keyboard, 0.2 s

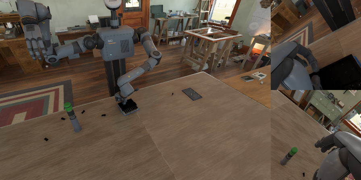R -483 255 672, 0 100 0, 38 0 -92, 96, tips 17 -13 122, 29 106 123, 6 107 125, -18 107 121. L -115 700 765, -1 100 0, 65 1 -76, 1, tips 18 -33 107, 25 -56 109, 6 -45 63, -14 -43 56. Base. Camera 722, -1 60 80, 100 2 0

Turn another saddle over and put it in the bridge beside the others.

L> z5 thumb 0 1 1 index 0 -2 0
